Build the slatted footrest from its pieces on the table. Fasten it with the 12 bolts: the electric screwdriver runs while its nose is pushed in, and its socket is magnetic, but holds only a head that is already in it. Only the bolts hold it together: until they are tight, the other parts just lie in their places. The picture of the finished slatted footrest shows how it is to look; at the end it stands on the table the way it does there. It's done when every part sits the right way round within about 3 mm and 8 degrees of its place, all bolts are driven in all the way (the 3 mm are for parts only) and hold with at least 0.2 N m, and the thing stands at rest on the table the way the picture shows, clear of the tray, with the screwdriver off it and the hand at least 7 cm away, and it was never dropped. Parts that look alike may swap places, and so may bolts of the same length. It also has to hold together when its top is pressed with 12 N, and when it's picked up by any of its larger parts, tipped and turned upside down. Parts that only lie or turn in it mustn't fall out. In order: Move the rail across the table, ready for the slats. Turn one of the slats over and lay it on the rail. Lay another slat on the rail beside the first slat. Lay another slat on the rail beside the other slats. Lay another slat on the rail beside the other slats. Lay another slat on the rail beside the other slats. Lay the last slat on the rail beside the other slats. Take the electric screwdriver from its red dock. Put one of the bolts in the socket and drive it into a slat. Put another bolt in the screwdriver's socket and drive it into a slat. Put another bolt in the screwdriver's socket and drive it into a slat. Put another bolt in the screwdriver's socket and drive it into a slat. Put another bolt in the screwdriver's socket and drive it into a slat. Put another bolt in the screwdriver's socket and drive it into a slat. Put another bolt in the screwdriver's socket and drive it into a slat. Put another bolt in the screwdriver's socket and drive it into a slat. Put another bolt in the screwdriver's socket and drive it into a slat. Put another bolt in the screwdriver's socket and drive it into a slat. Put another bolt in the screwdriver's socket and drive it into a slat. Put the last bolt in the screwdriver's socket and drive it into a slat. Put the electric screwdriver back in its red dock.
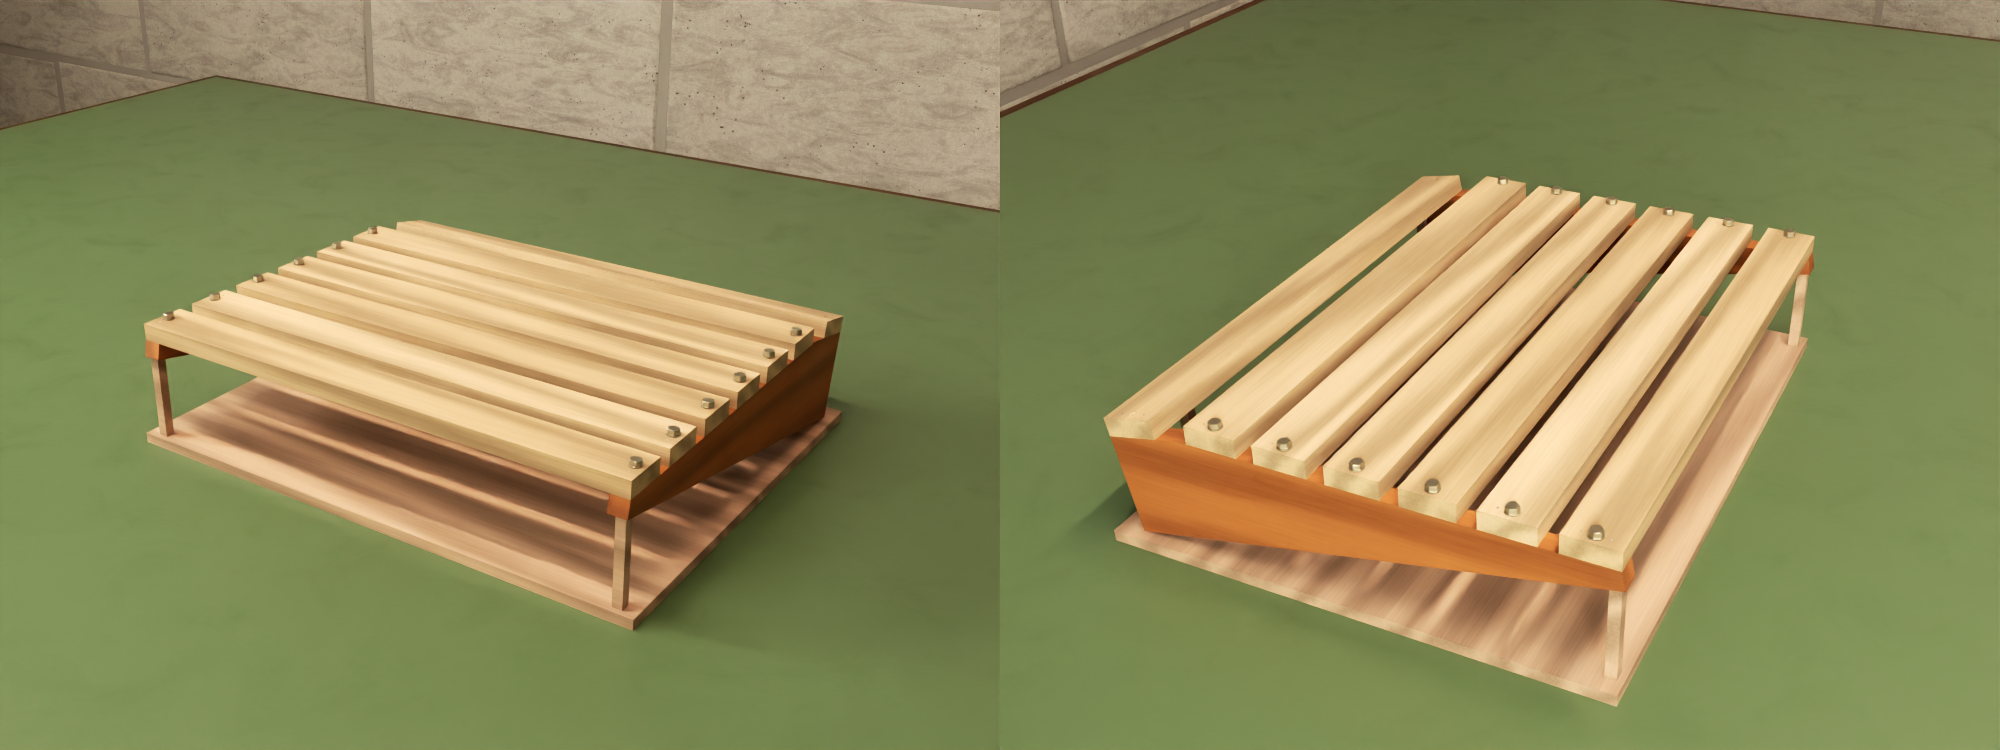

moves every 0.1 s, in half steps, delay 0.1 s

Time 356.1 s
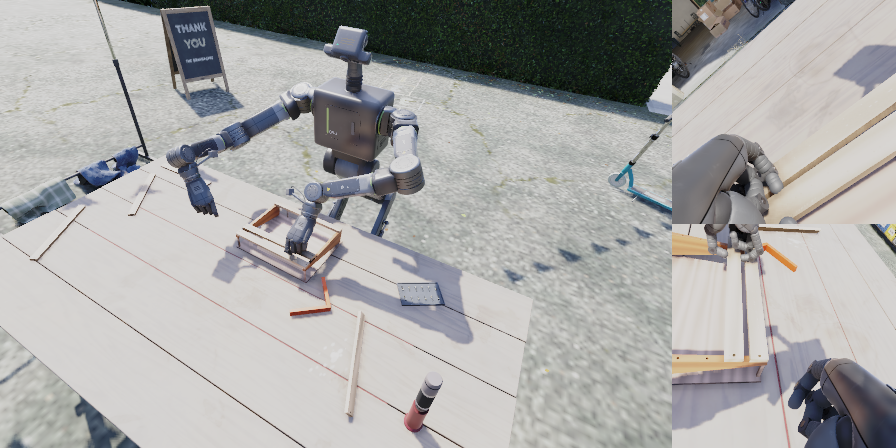C541 R396708503514596523545515412028t516517607i517576608m506543574r490540566l479539559e404671582 L474721466500600498554502584011t517472606i517434608m506456571r490459563l478460557e561643478

L509500498t500501500i500499500m500500499
Lt500502500i500499500
Lt500503500i500498500
hold
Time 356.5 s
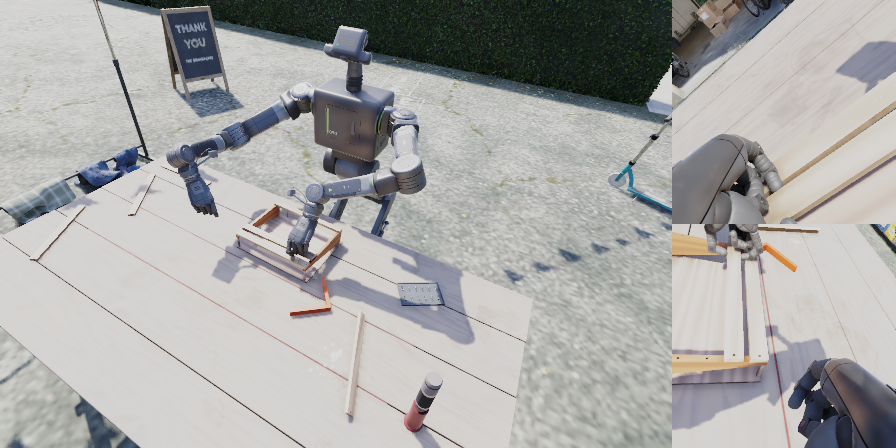C541 R396708503514596523545515412028t516517607i517576608m506543574r490540566l479539559e404671582 L476722466500600498554502584013t517473606i517432608m506456570r490459563l478460557e562643478

L502496500
L505494497
L506492493i500500499
L508494492m500500501r500500501l500500501
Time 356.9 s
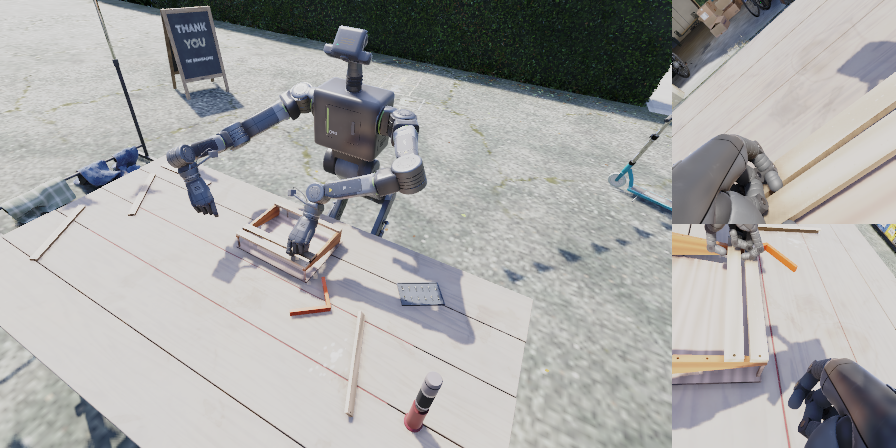C541 R396708503514596523545515412028t516517607i517576608m506543574r490540566l479539559e404671582 L476721465500600498554502584016t518474606i517431608m506456570r490459563l478460557e562643477

L510496492m500500503r500500502l500500502
L510498494
L509498496m500500503r500500502
L508498494l501500501
